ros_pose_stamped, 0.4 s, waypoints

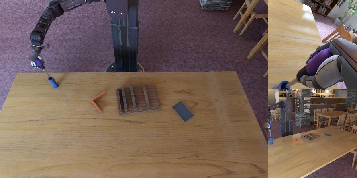R 618 -428 270, 5 10 -99, 91 -41 0, 22, tips 14 21 105, 19 55 105, 5 57 104, -9 36 47, -18 35 43. Base. Camera 1221 345 1180, -52 -9 -85, -21 98 2
pose: {position: {x: 0.6178, y: -0.4283, z: 0.2702}, orientation: {x: -0.838, y: -0.543, z: -0.047, w: 0.030}}
gripper: {position: 0.0223}
thumb: {thumb_x: 0.0137, thumb_y: 0.0211, thumb_z: 0.1046}
index: {index_x: 0.0192, index_y: 0.0552, index_z: 0.1048}
middle: {middle_x: 0.0054, middle_y: 0.0568, middle_z: 0.1038}
ring: {ring_x: -0.0089, ring_y: 0.0357, ring_z: 0.0472}
little: {little_x: -0.0181, little_y: 0.0353, little_z: 0.0430}
base: {forward: 0.0000, left: 0.0000, turn_left: 0.000}

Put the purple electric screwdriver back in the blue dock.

pose: {position: {x: 0.6182, y: -0.4262, z: 0.2623}, orientation: {x: -0.839, y: -0.541, z: -0.046, w: 0.032}}
gripper: {position: 0.0078}
thumb: {thumb_x: 0.0137, thumb_y: 0.0371, thumb_z: 0.1003}
index: {index_x: 0.0188, index_y: 0.0514, index_z: 0.1038}
middle: {middle_x: 0.0051, middle_y: 0.0479, middle_z: 0.1000}
ring: {ring_x: -0.0085, ring_y: 0.0355, ring_z: 0.0471}
little: {little_x: -0.0176, little_y: 0.0345, little_z: 0.0430}
base: {forward: 0.0000, left: -0.0001, turn_left: 0.000}
